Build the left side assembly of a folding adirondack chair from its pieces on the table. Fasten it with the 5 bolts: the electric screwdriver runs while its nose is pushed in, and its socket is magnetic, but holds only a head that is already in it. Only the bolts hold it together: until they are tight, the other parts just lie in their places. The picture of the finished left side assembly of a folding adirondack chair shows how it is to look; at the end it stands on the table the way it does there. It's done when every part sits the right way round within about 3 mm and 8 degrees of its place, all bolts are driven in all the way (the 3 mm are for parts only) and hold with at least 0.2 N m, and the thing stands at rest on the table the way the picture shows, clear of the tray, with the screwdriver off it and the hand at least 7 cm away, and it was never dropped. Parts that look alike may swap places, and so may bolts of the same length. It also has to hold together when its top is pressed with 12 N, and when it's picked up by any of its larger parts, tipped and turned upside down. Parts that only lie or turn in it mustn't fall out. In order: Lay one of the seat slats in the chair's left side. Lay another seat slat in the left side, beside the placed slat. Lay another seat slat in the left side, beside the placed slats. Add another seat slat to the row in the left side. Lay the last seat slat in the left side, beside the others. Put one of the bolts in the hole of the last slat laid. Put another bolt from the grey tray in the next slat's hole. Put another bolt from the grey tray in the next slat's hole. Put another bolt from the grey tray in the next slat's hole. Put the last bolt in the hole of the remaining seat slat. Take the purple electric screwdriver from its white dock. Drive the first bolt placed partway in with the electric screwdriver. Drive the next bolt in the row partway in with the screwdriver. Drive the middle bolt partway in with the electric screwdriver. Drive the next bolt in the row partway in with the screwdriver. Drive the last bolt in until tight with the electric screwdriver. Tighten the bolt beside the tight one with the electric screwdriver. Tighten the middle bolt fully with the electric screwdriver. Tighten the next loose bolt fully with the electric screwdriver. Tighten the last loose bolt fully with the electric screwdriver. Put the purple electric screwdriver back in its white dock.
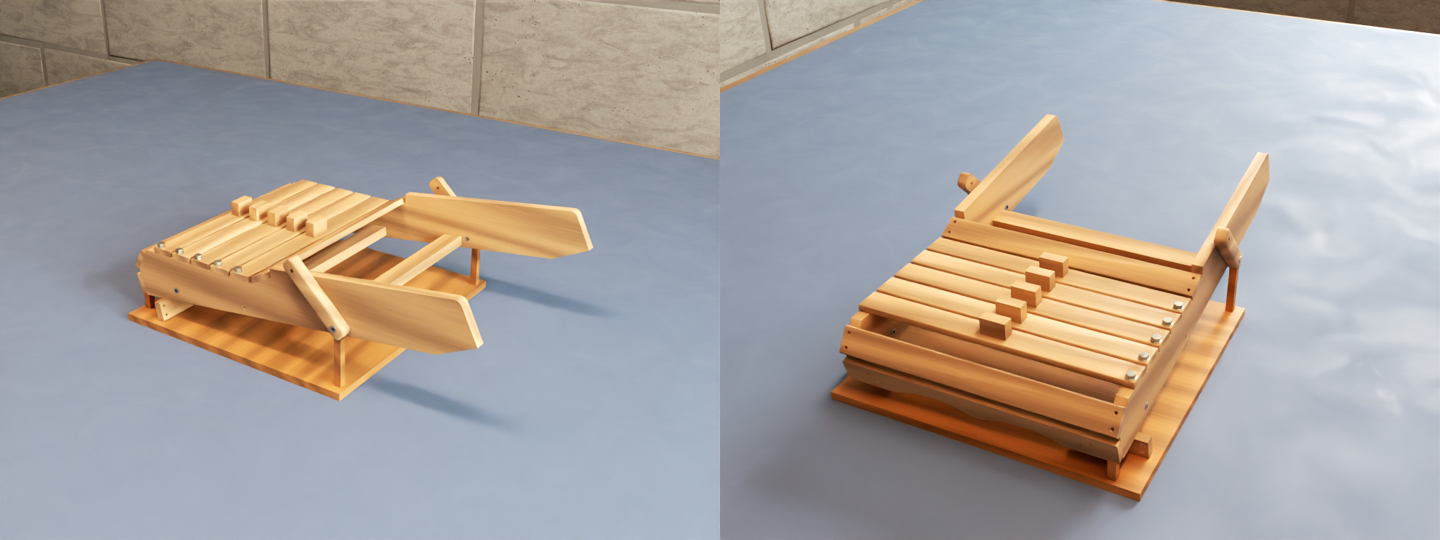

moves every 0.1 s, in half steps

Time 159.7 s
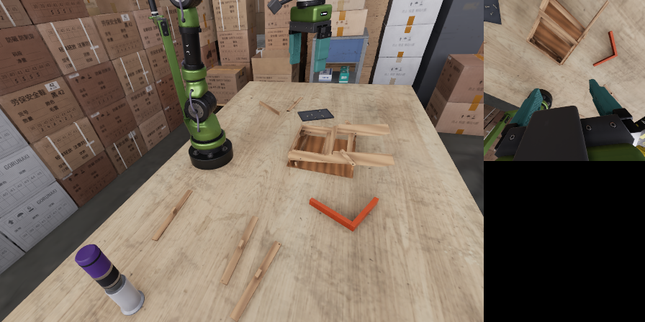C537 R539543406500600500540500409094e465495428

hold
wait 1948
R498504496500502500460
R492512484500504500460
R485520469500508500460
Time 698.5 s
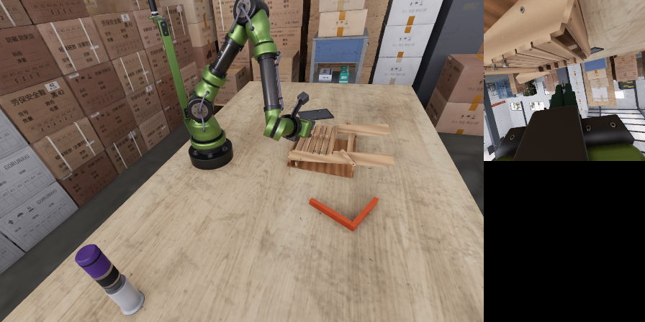C537 R550596421563535569427499568006e505511427

R483504431519522481500
R487508439516520485500
R490510449512516487500
R492512460510512490500
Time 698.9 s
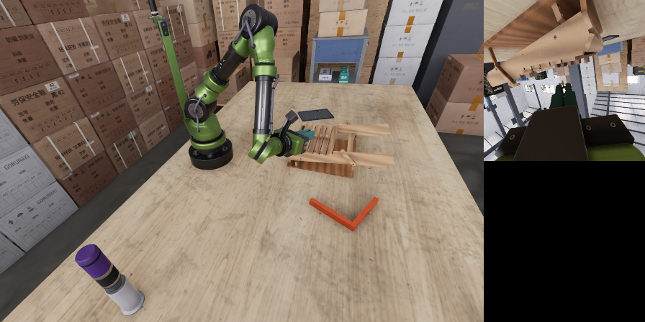C537 R547598408576520562437498578006e509517411

R493512468509510491500
R496516478505508494500
R495518486502506497500
R497514493
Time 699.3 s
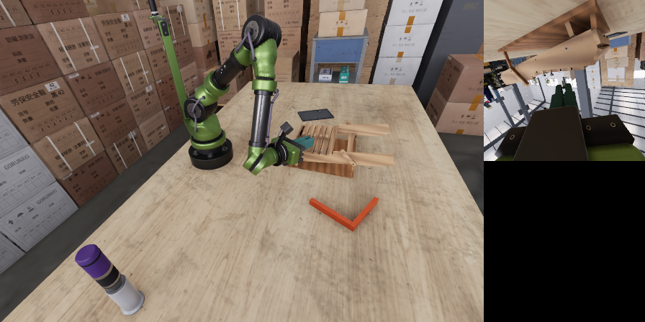C537 R546601404580514559441498581006e510522402

R498512499
R500510500
R500508500
R500506500
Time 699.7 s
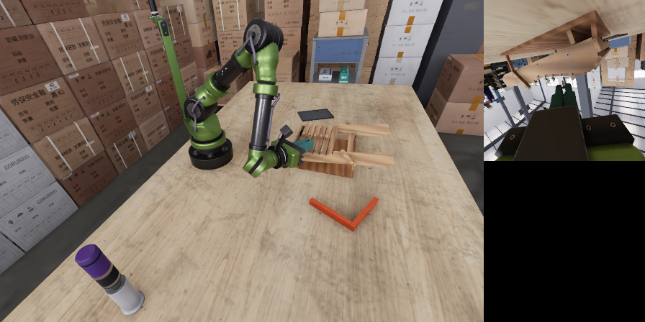C537 R546603404580515559441498581006e511524401

R500504500
R500504500
hold
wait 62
R500502500
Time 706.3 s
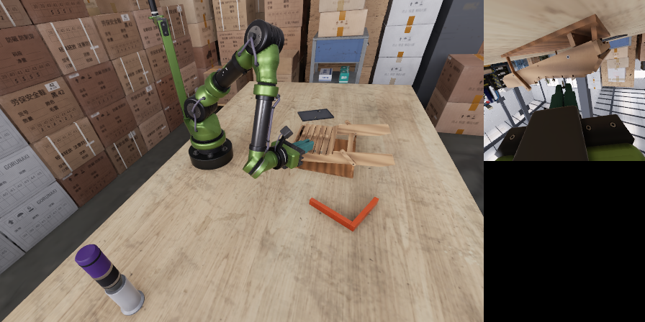C537 R546604404580515559441498581006e511524400

R502504501
R502504501
R500504500
R500504500
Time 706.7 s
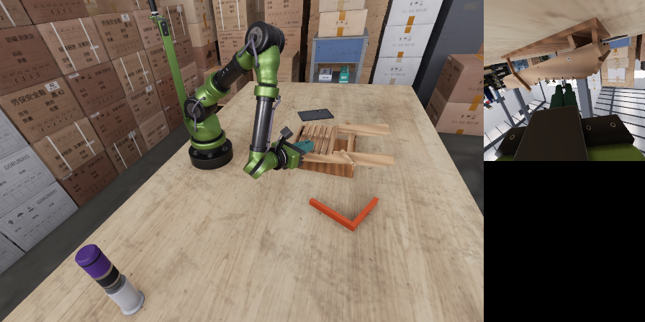C537 R546604404580515559441498581006e512525400

R500504500
hold
R500502500
R500502500
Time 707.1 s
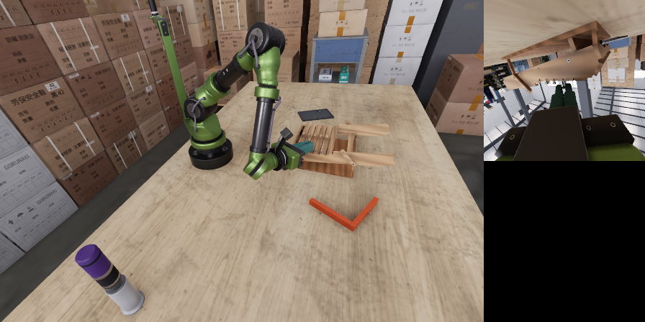C537 R546605404580515559441498581006e512525400

R502502501
R502502501
R499502502
hold
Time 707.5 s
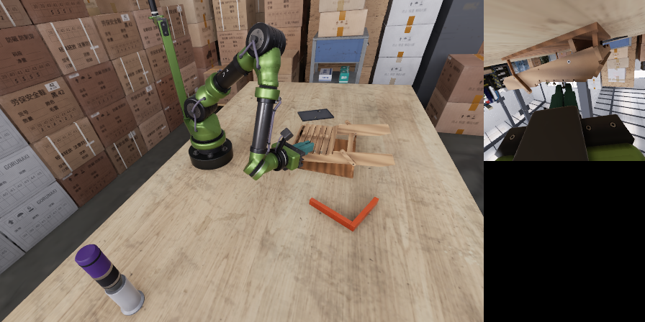C537 R546605404580514559441498581006e512526400

R500504500
hold
R500500500
hold
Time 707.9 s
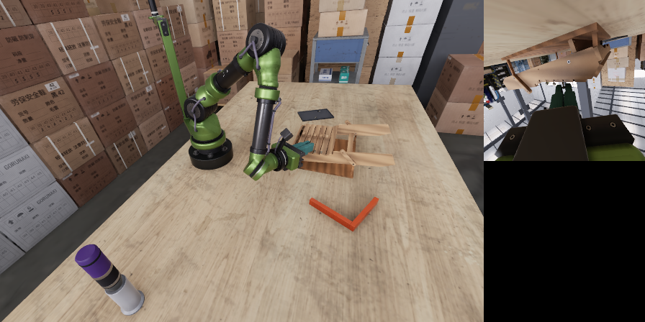C537 R546605404580514559441498581006e512526400

hold
hold
hold
hold
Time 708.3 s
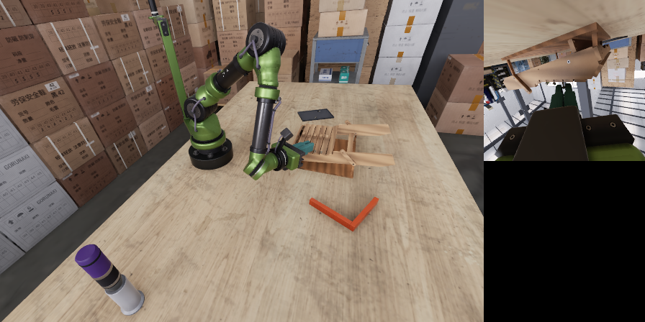C537 R546605404580515559441498581006e512526400

hold
hold
hold
hold
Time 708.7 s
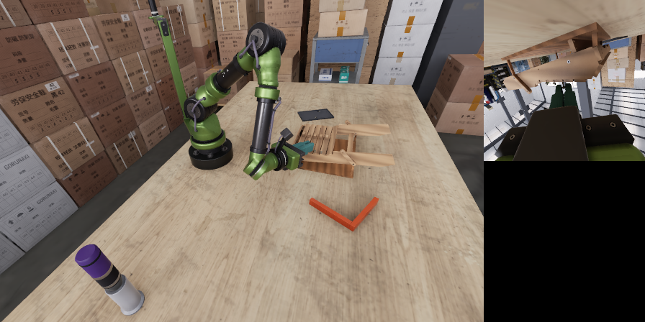C537 R546605404580515559441498581006e512526400

hold
hold
hold
R500496500
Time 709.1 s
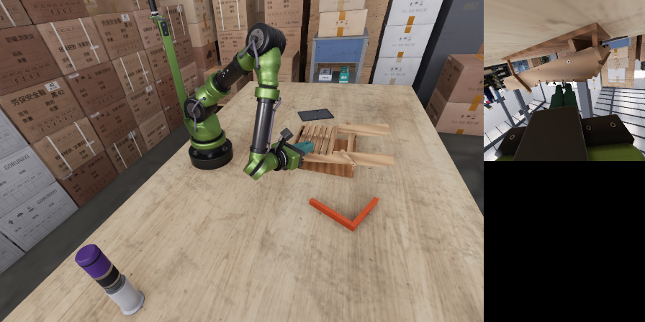C537 R546605404580515559441498581006e512526400

R498494499
hold
R498500499501500498500
hold
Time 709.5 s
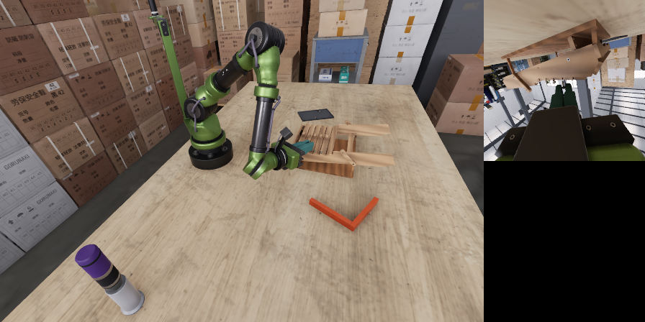C537 R546605404580515559441498581006e511525400

R501502498
hold
R500502500
hold
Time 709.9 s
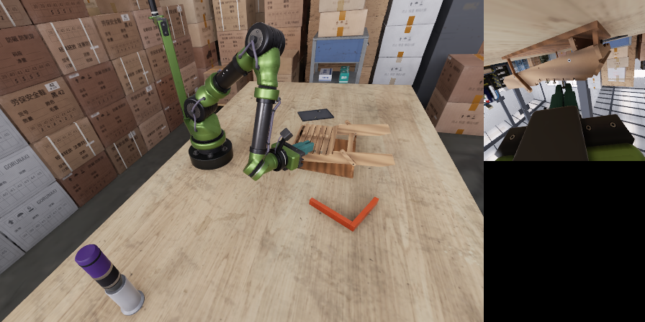C537 R546605404580514559441498581006e512526399

R500502500
R500502500
R500502500
hold
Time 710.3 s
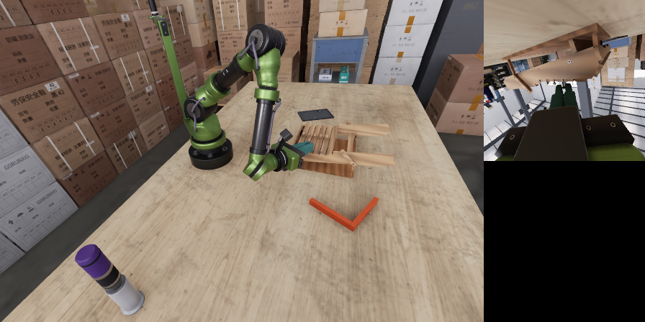C537 R546605404580514559441498581006e512526399

R501502498
hold
R500502500
hold
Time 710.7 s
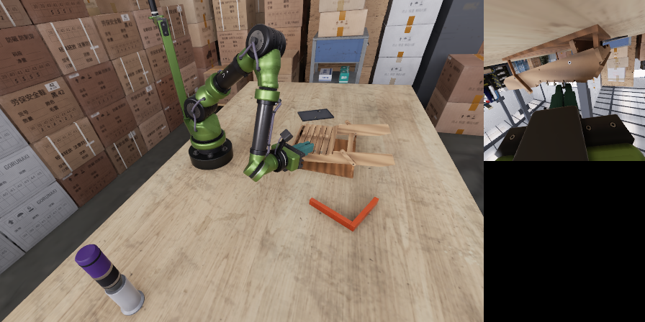C537 R546606404580514559441498581006e512526399

R499502502
R498504499
R498506499
hold
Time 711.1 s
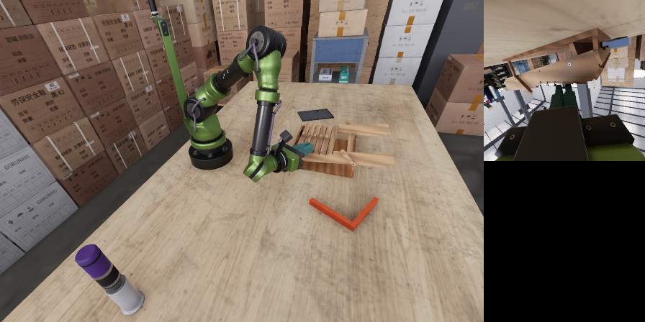C537 R546607404580514559441498581006e512527398

hold
hold
hold
hold
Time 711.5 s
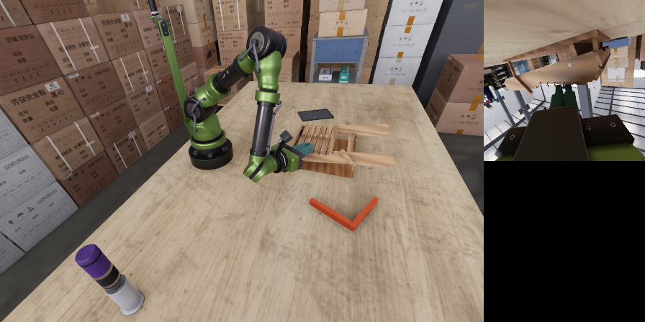C537 R546607404580514559441498581006e512527398

hold
hold
hold
hold
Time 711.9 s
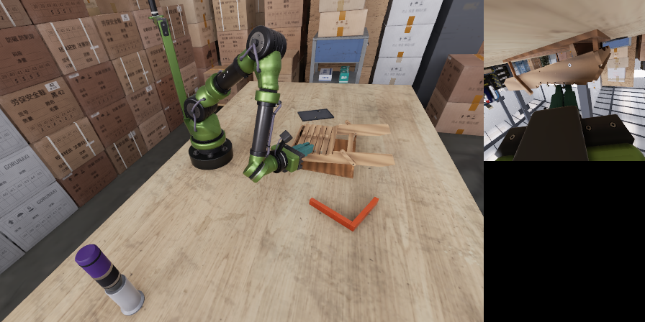C537 R546607404580514559441498581006e512527398

hold
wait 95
R500500500500500500514
R500500500500500500507
hold
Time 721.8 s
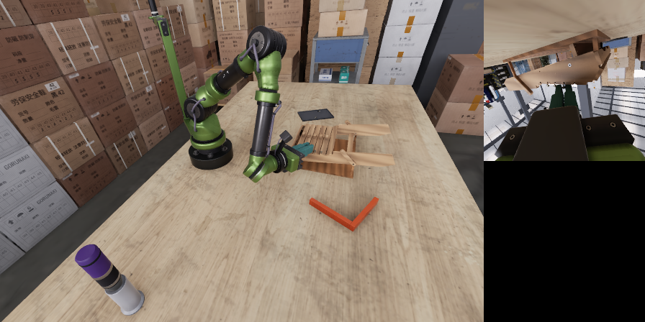C537 R546607404580514559441498581013e512527398

hold
hold
hold
R498498499
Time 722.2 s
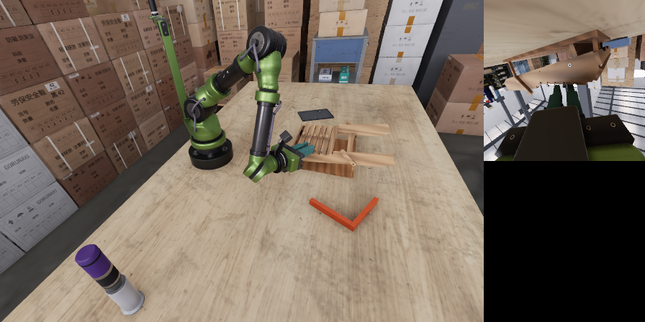C537 R546607404580514559441498581013e512527398

R491490491499500502500
R485480489499498502500
R482470497496488505500
R482468511493476507500
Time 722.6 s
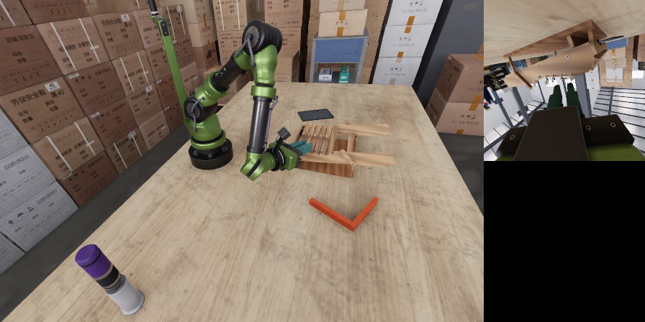C537 R543603403577516561438498578013e509523399

R491476533487464511500
R501488553485454514512
R507496565482448514500
R511500570479446512500
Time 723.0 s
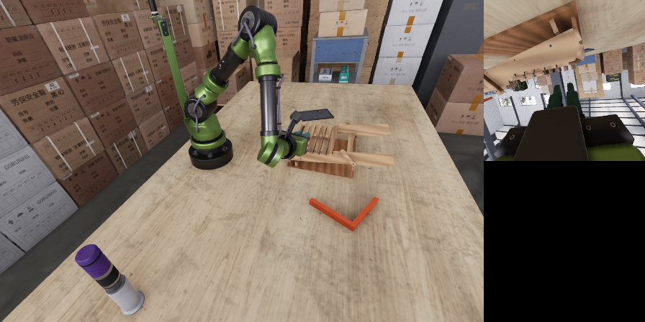C537 R543599413552530580416498555013e508517410

R517504572477444511500
R518506570477444508500
R517506569476446505500
R517506569476446502500
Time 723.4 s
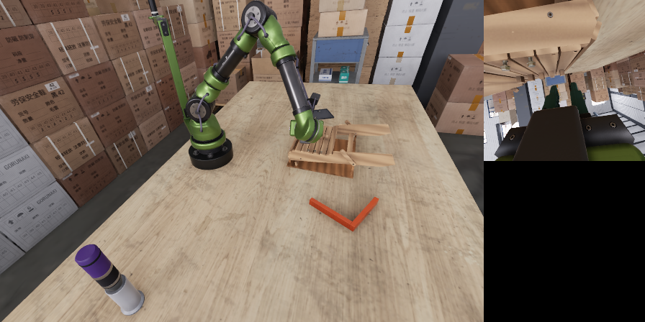C537 R546600428513548587401499516025e510516423

R518504567476446500500e509506559
R519504563476446500500
R520502561476446495500
R519502563476446492500
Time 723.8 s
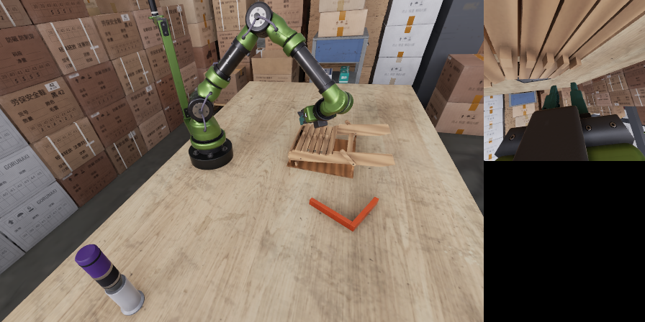C537 R551601442479563575403499475025e512517434

R519504563477446491500
R520504561479446488500
R524504562481446486500
R527502564482446484500
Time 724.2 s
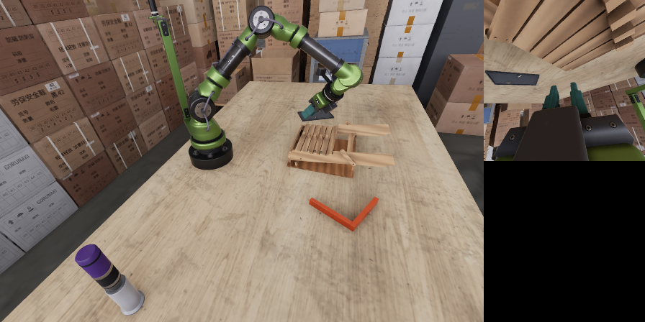C537 R555602456459577550422499438025e513520445

R530502564483446483500
R530502564485446479500
R530502564488446479500
R531504562489446477500
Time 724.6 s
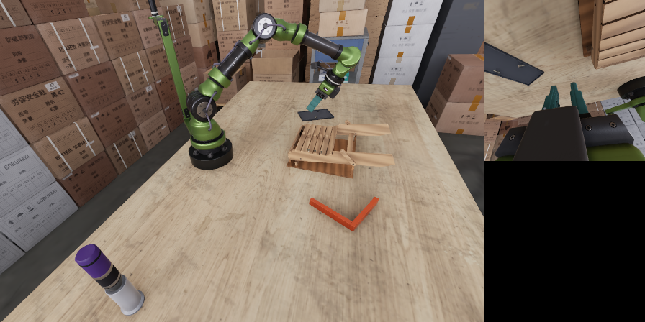C537 R562602470456587522454499411025e515525454

R531506562493446475500
R530506561496446475500
R533504561498446476500
R536504563499446474500
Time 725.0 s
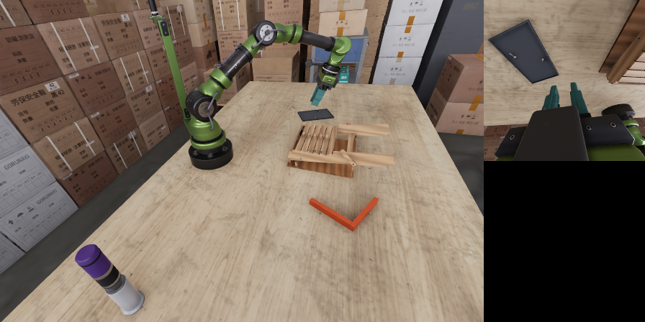C537 R569603483468595502493500400025e515531462

R538508567502446474500
R536514570505446476500
R532528568508448476500
R529542563509452477500
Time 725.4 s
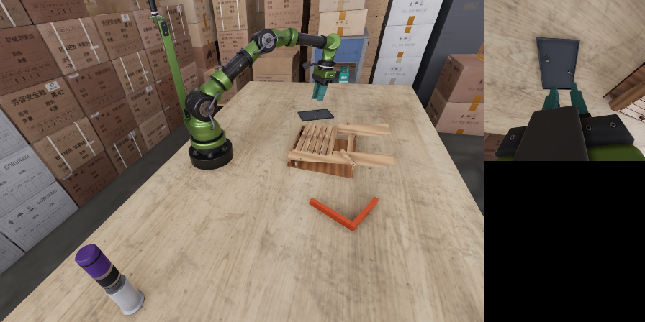C537 R576606496484599495529500404025e515537469

R522558548509464484500
R513566529507476490500
R505556514504488495500e501520513
R501538506
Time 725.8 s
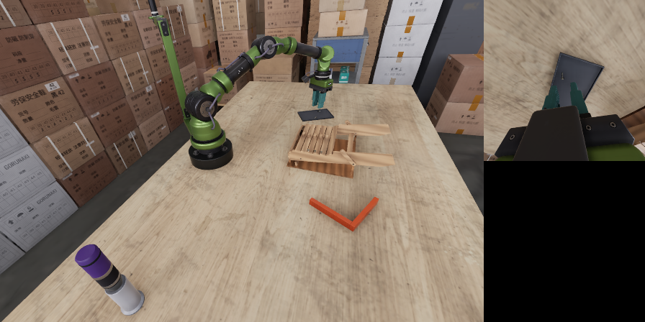C537 R580619505496600498552500415025e515542472

R502524501501500498500
R500516500
R500510500
R500506500
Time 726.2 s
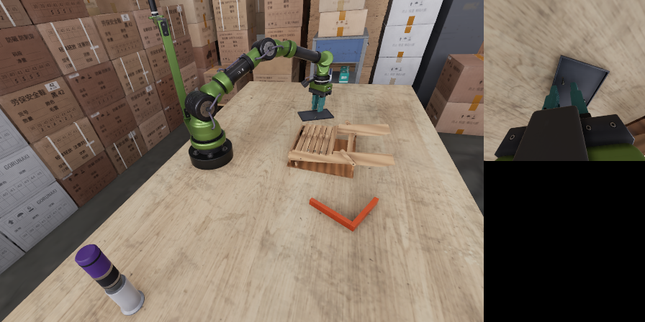C537 R580623506497600498552500415025e516544473

hold
hold
R500500500
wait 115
R500500500500500500487
hold
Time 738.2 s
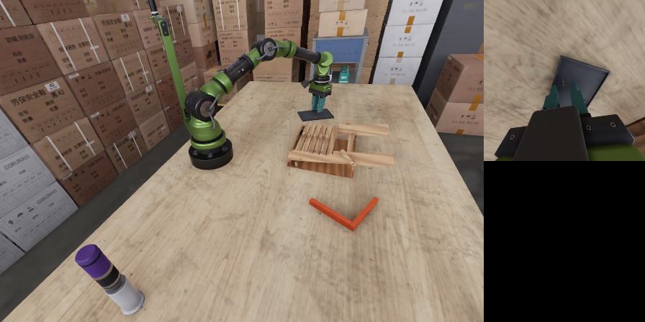C537 R580624506497600498552500415023e516544473

hold
hold
R500502500
R500504500500498500500
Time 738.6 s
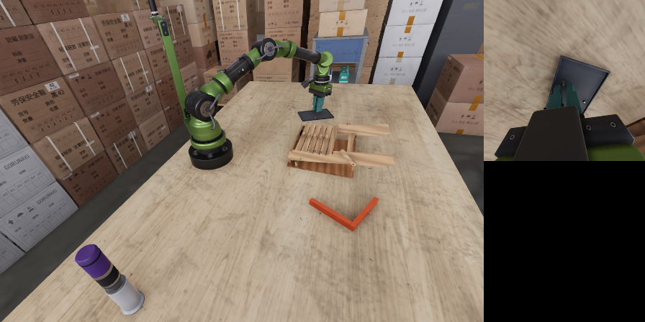C537 R580624506497600498552500415012e516544473

R500506500
R502506501500498500500
R502504501
R500504500
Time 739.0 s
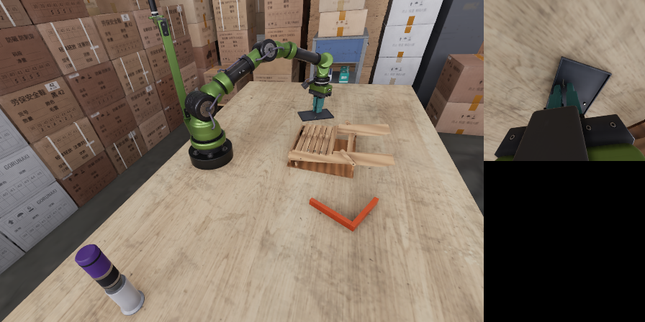C537 R581625506497600498553500415012e516545473

R498506499
R500506500
R500504500
hold
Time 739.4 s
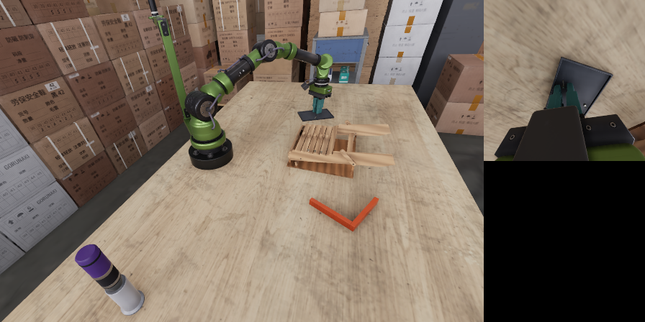C537 R580626506497600498553500415012e516545473

R499502502
R499502502
R500502500500500500488
hold
hold
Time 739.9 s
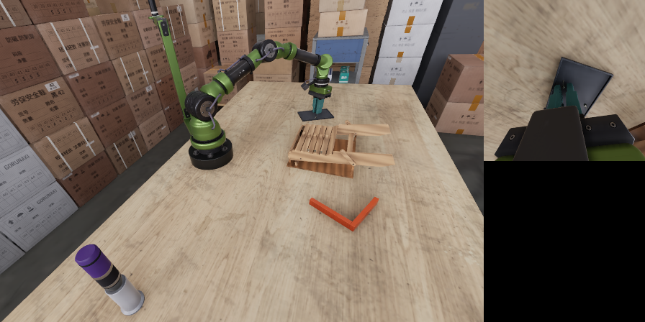C537 R581626506497600498553500415007e516545473

R500502500
hold
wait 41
R500498500
R498486499
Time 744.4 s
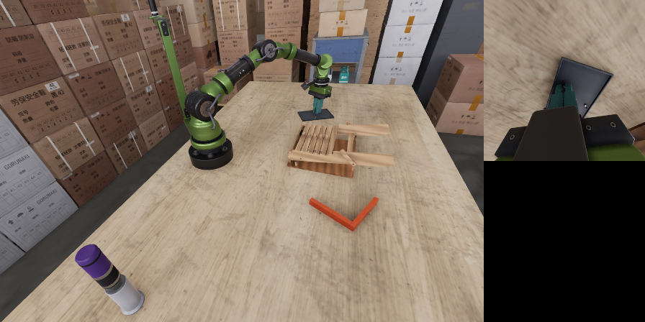C537 R580626506497600498553500415006e516545473

R498468499
R498446496499502502500
R497428490498508503500
R490416476497520508500
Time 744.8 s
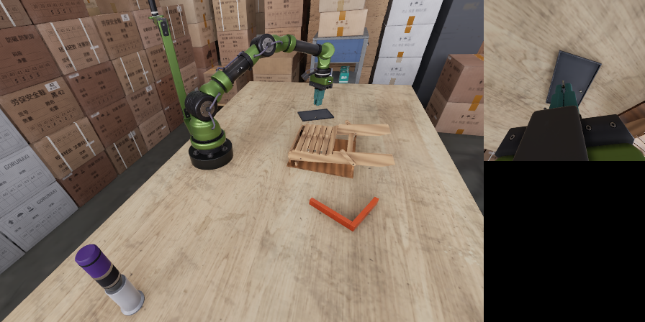C537 R580613504495600497549500413006e515540472

R482416460495532514500
R471432444493544520500
R465454435494552525500
R465478433496554526500
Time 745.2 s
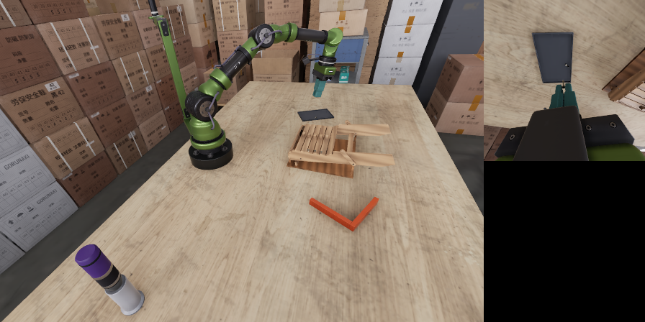C537 R573600492479598498517502402006e513533467

R464494434497554528500
R465500435502556528500
R466500438504556528500
R466500441508554526500
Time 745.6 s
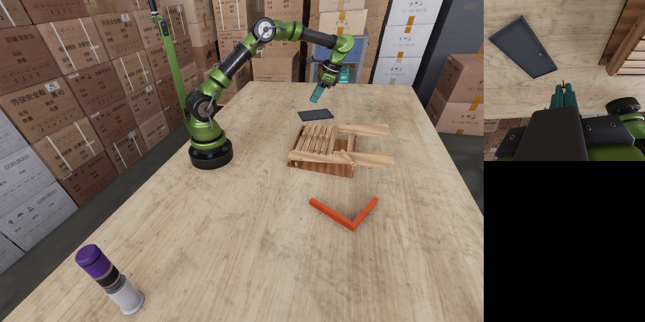C537 R565600478461591513475503403006e514527459

R466498441510554524500
R467498439512554524500
R467498439514554522500e493474463
R470496439518554520500
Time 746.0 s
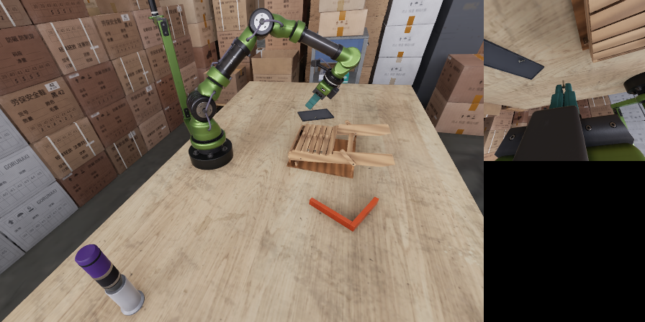C537 R558599465458582539437505422006e512521450

R473496441519554519500
R476496441520554517500
R479496440522554514500
R481494442525554510500
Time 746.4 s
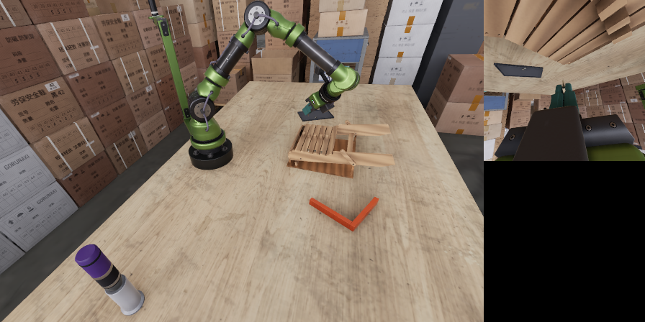C537 R553598452472568567411507456006e510516440

R481492442526554509500
R479492440525554506500
R477494439525554503500e491490461
R481494437524552500500
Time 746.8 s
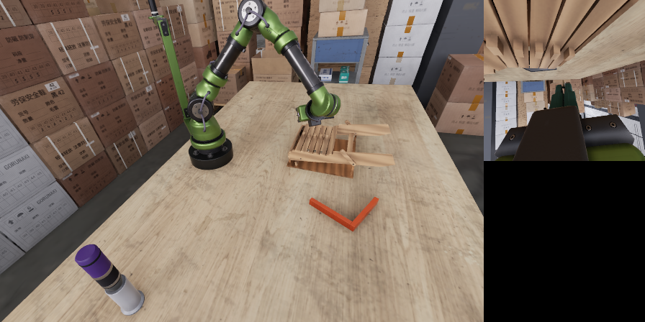C537 R548597439502552585400508497006e507513431

R487494433526552499500
R488496432526554494500
R486500431526554492500
R484500427523554489500
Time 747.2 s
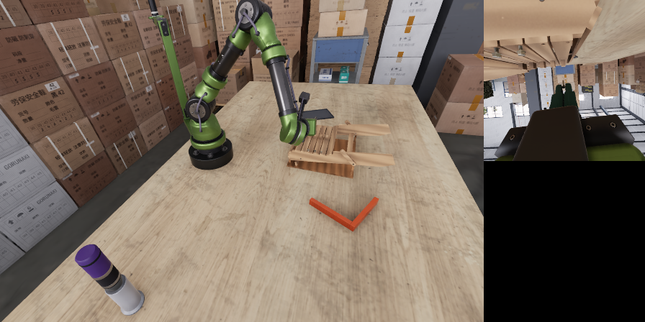C537 R545596424540534585408509539006e506513419

R483500428521552488500
R486504438519544487500
R490510449514536488500
R492514457510530490500
